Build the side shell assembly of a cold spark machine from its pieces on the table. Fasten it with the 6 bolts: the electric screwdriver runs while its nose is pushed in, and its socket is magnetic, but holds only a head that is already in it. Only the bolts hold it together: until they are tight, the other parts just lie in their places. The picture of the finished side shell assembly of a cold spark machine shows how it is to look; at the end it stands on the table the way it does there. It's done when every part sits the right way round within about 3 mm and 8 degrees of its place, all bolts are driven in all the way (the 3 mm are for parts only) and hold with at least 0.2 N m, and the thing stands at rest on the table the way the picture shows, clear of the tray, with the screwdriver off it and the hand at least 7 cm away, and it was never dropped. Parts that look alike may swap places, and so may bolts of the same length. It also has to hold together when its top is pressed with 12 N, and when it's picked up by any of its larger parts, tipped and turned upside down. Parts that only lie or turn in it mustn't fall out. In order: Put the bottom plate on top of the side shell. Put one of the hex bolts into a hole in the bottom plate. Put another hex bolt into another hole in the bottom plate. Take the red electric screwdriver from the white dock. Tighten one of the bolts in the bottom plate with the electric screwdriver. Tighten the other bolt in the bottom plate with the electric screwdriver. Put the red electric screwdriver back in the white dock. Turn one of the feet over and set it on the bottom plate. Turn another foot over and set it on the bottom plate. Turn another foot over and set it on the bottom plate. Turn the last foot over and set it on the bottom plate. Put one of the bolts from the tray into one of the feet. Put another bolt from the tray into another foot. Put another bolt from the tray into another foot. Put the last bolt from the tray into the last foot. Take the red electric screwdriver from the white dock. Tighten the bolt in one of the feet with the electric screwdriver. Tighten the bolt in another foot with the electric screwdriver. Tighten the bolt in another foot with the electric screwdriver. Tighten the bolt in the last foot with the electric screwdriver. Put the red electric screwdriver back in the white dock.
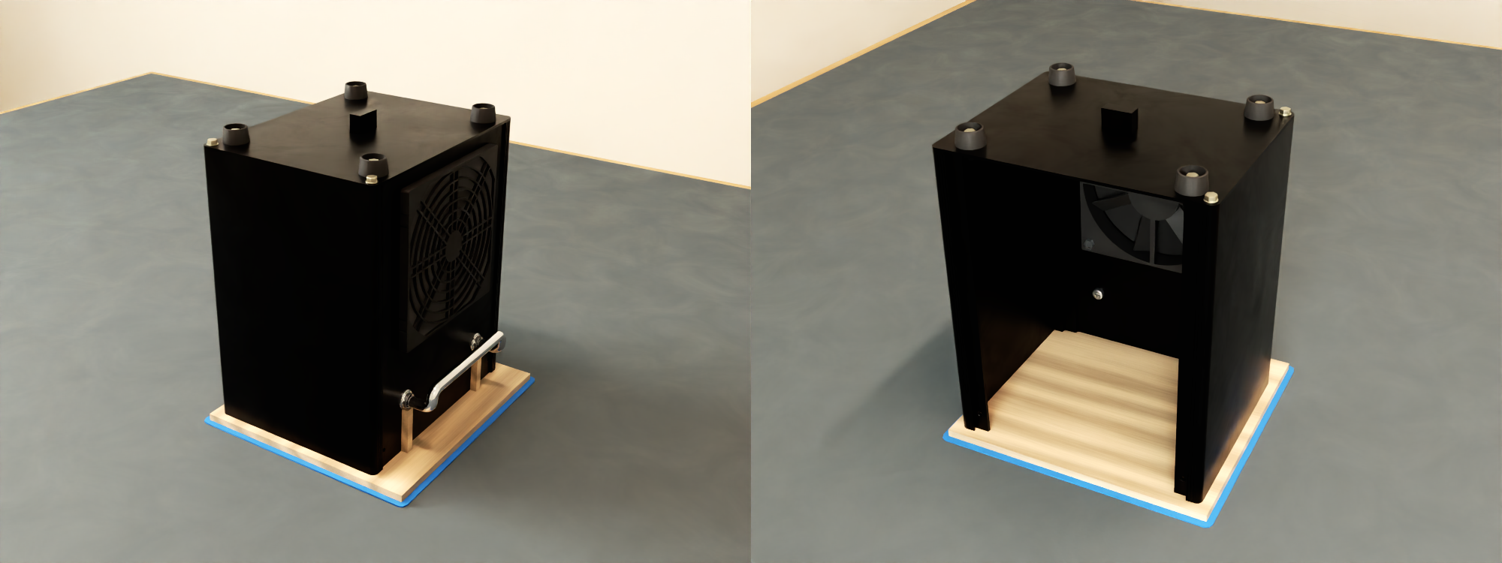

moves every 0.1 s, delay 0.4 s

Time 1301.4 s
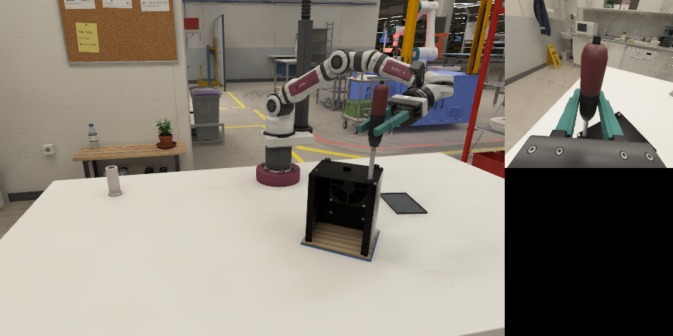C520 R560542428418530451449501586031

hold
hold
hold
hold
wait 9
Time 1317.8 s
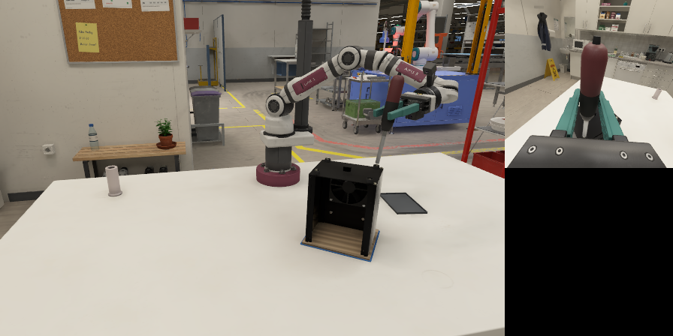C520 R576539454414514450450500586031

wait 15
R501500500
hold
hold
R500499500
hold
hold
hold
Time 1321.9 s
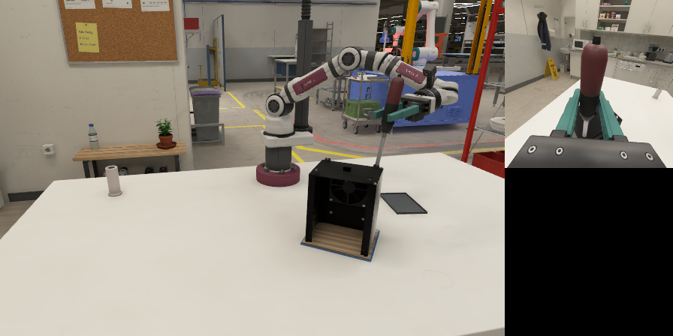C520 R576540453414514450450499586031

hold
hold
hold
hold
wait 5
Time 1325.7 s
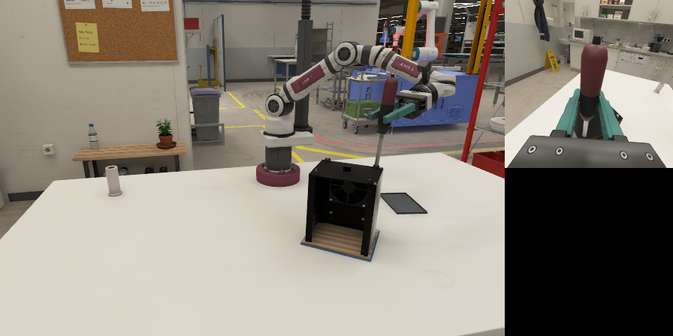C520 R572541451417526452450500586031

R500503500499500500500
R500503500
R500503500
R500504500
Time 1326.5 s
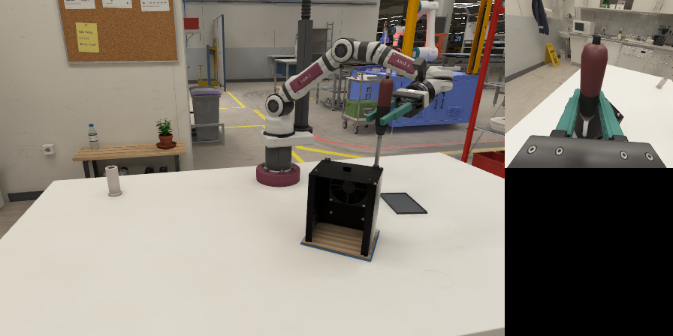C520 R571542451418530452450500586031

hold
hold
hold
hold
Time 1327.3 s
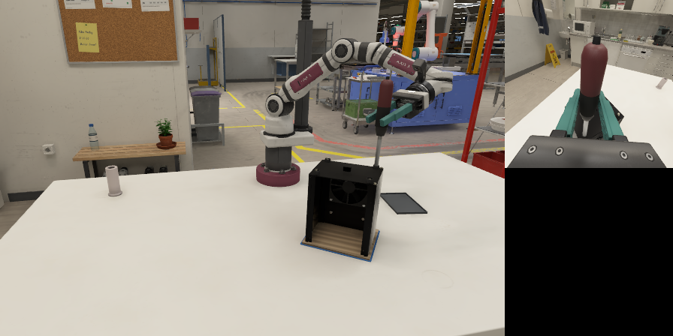C520 R571542451418530452449500586031

hold
hold
hold
hold
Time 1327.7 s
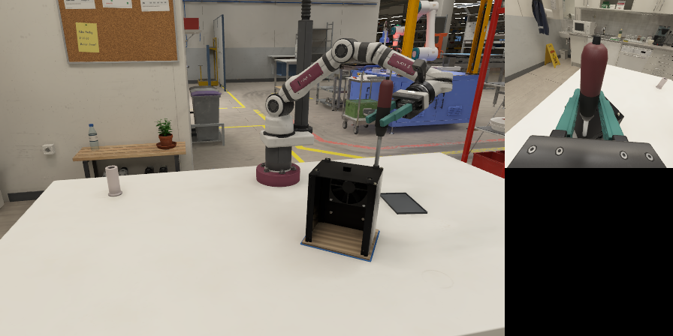C520 R571543451418530452450500586031

hold
hold
hold
hold
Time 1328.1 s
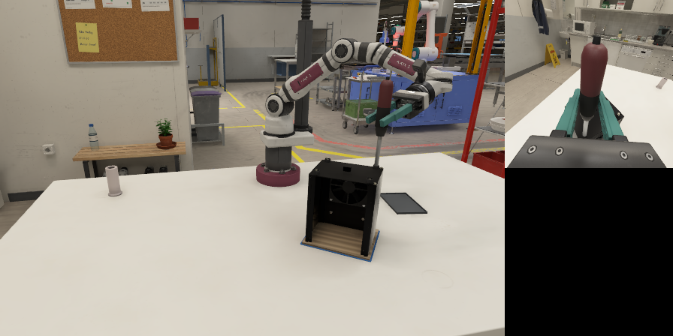C520 R571543451418530452450500586031

hold
hold
hold
hold
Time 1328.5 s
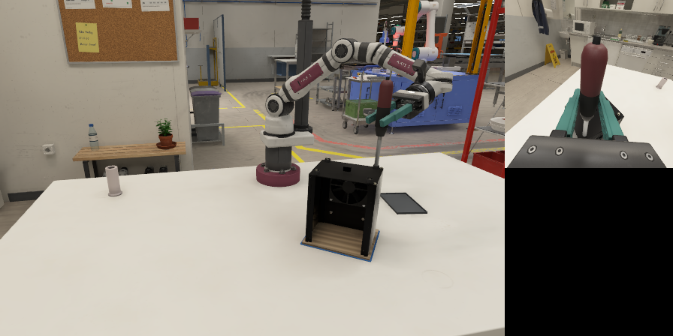C520 R571543451418530452450500586031

hold
hold
hold
hold
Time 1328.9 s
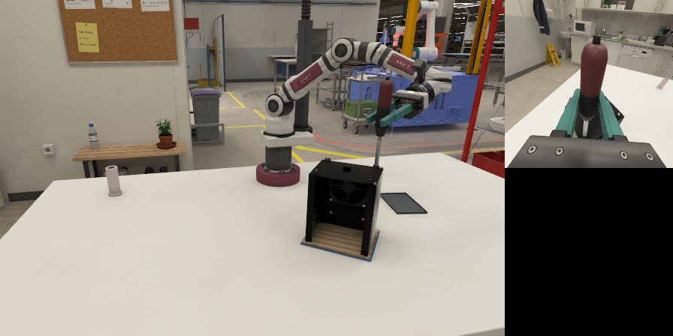C520 R571543451418530451449500586031

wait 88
R500501500
R500498500
R500492500
R499486500
R491481503501500500500
R480481506503500500500
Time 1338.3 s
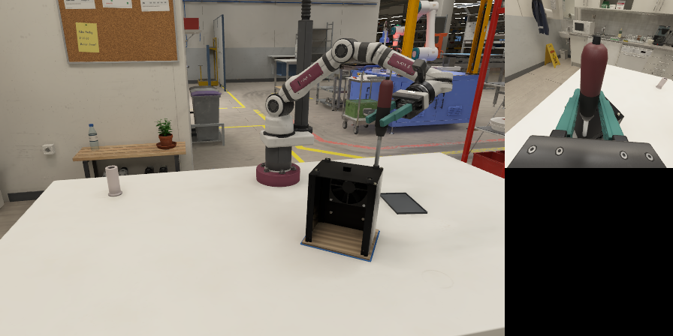C520 R571542451418530452450500586031

R469488509505500499500
R460497513507501499500
R457503514508501499500
R460505513508501499500
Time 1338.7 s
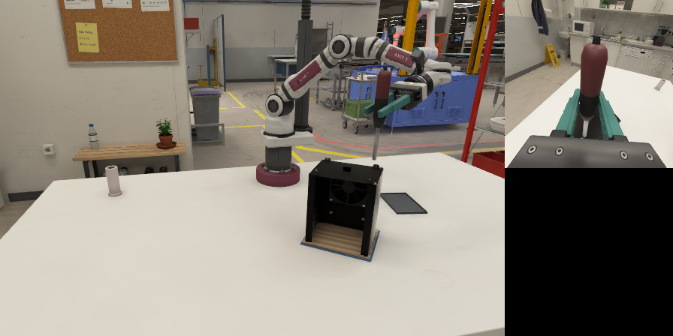C520 R567535452418531452449499586031

R467507510506501499500
R474507508505501500500
R484507505
R494506502
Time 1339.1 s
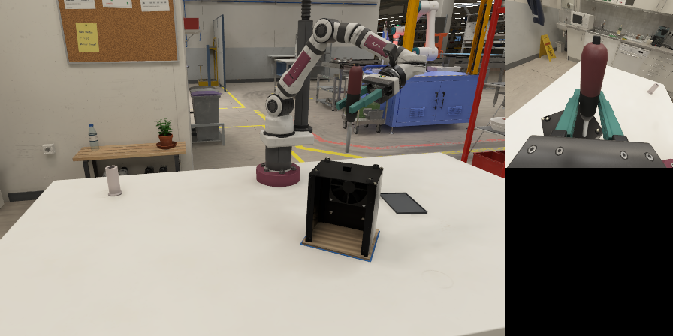C520 R550536457419537456449491586031

R500504501
hold
hold
hold
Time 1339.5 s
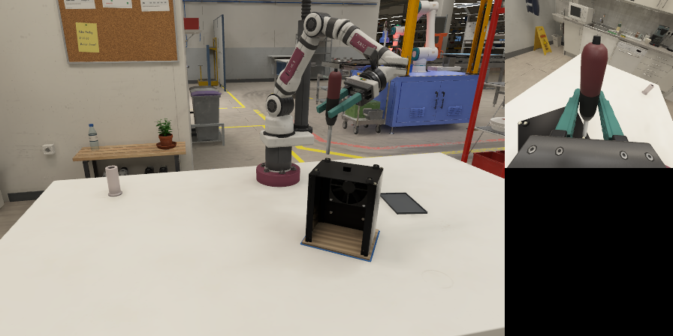C520 R542539459418539458450487585031

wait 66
R501501500
R502504500
R502504500
hold
hold
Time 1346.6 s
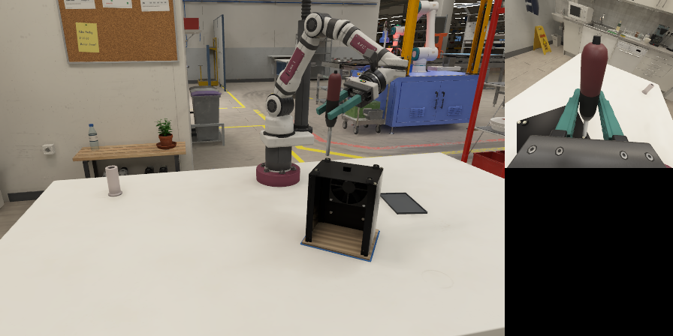C520 R542540459418539458450487585031

hold
hold
hold
hold
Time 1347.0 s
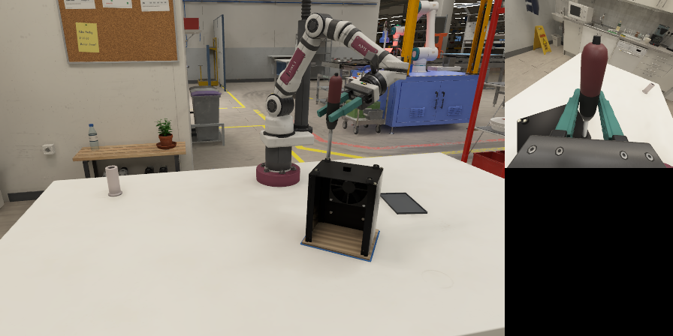C520 R543541459418539458450487585031

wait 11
R500500500
R500502500
R500504501
hold
hold
hold
hold
hold
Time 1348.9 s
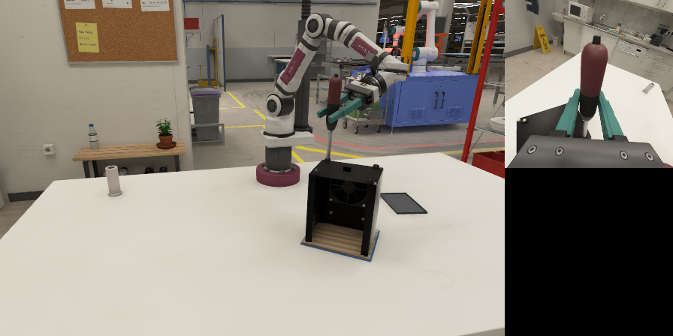C520 R543542460418539458450487585031

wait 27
R500501500
R500499499
R500498499
R500497500
R500496500
hold
hold
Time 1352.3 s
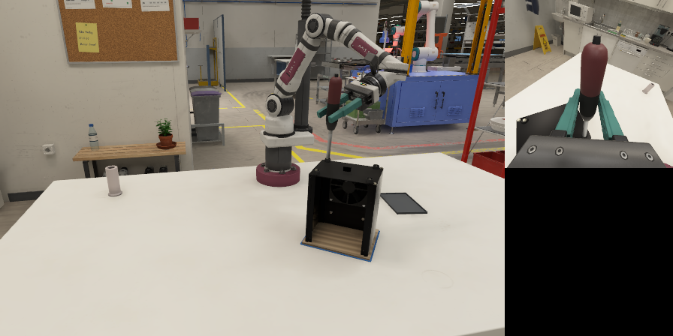C520 R543542459418539458450487585031

hold
hold
hold
hold
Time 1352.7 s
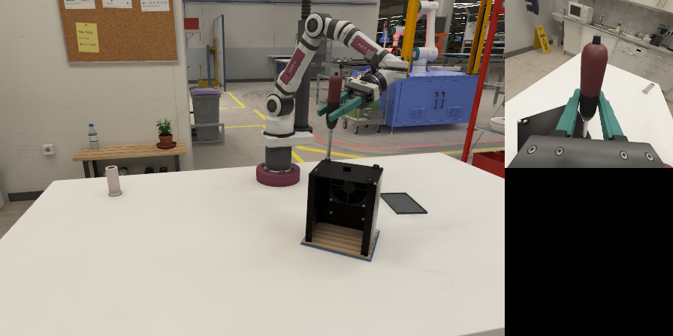C520 R543541459418539458450487585031

hold
hold
hold
hold
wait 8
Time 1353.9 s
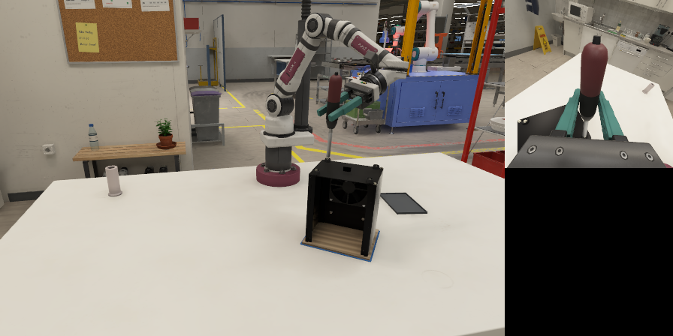C520 R543541459418539458450487585031

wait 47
R498500501499500498500
R497501502498500497500
R496501503498500497500
R495500503498501496500
R496500503498501496500
R497500503498500497500
hold
hold
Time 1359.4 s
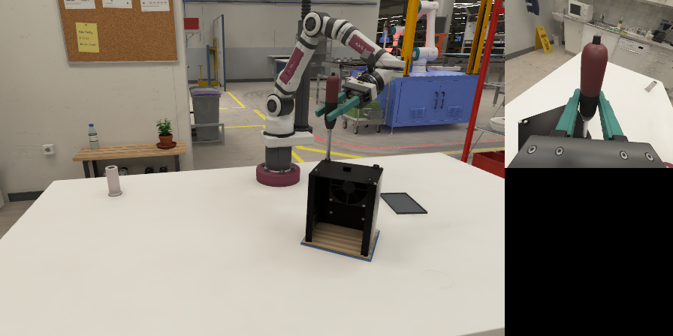C520 R541541460420541457449491586031

R499500500
hold
hold
hold
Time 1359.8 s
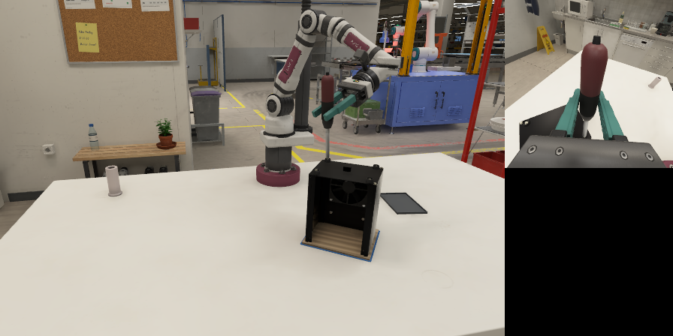C520 R540541461421543456449495586031

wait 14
R501499500
hold
hold
hold
hold
hold
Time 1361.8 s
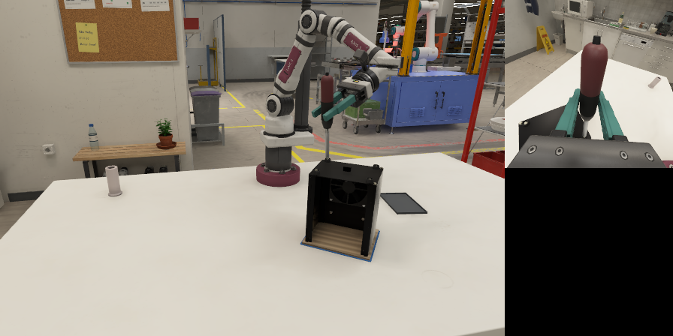C520 R540541461421543456449495586031

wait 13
R500500500
R500502501
R500504501
R501503501
hold
hold
hold
hold
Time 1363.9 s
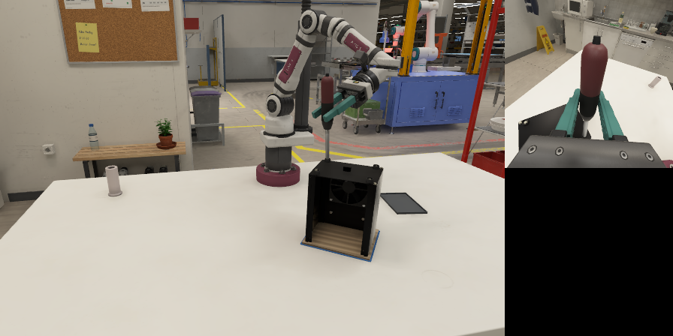C520 R540542461421543456449495586031

hold
hold
hold
hold
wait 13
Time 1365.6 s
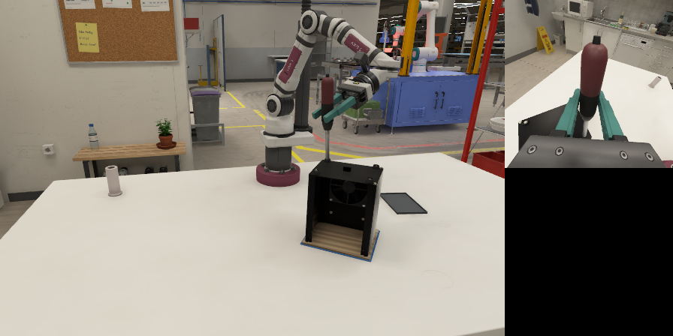C520 R540542461421543456449495586031

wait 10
R501499502499500501500
R503499503498500502500
R504498504497500503500
R504497505496500503500
R504497505495500503500
R505497505495500504500
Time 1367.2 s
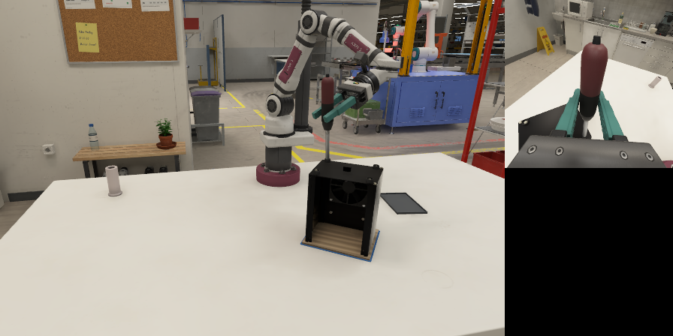C520 R541542462421541455449496586031

R504497505496501503500
R503498503498501502500
R502500501499500501500
R500501501
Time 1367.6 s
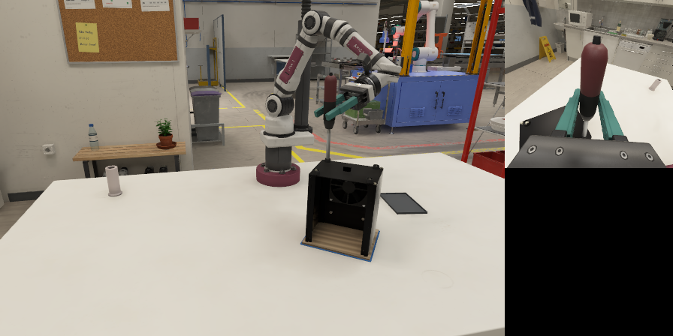C520 R543541464419534452449499586031

R500501501
hold
R499501500
hold
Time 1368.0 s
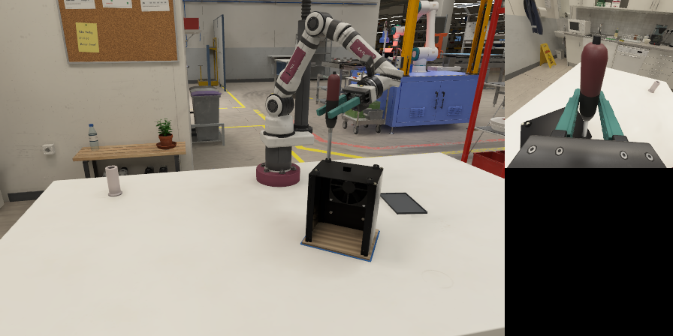C520 R544541465418530452449501586031

R499501499
hold
R500502500
hold
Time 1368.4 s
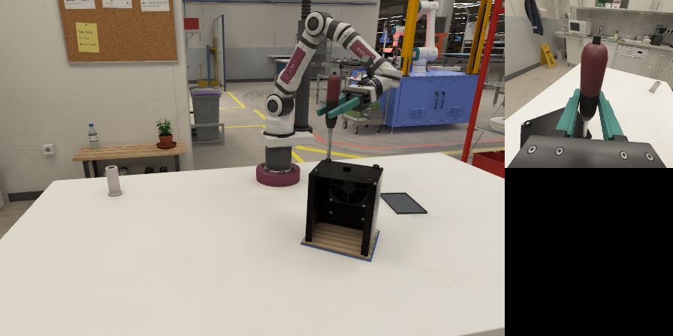C520 R544541465418530451449501586031

R500502500
hold
R499503500
hold
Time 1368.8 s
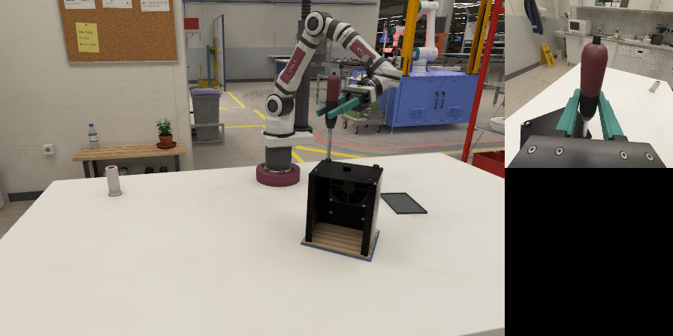C520 R544541465418530452449501586031

hold
R500503500
hold
R500503500
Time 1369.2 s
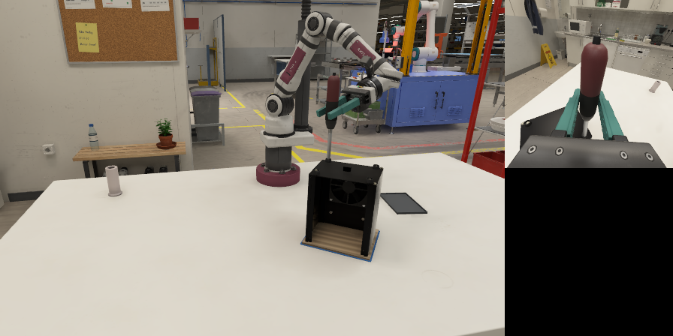C520 R543541465418530451449501586031

R500504500
hold
R500504500
hold
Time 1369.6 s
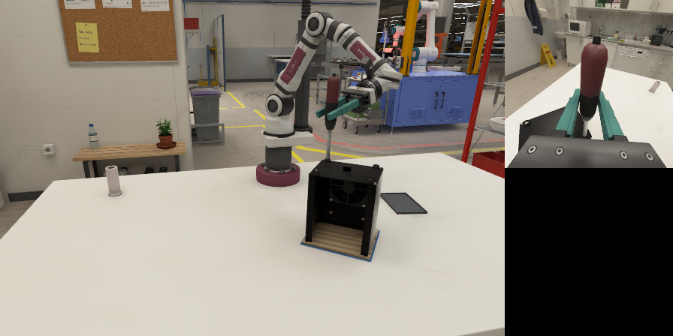C520 R543542465418530452449501586031

R500505500
hold
hold
hold
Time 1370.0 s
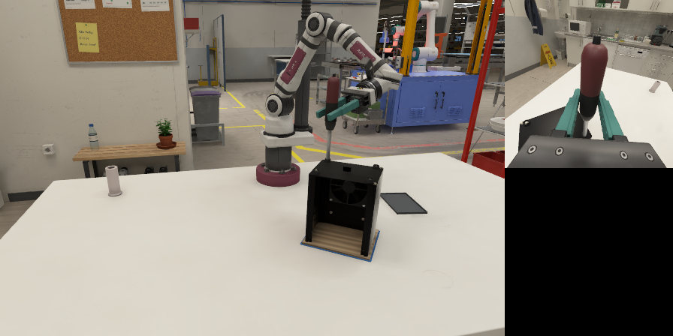C520 R543542465418530451449501586031

hold
hold
hold
hold
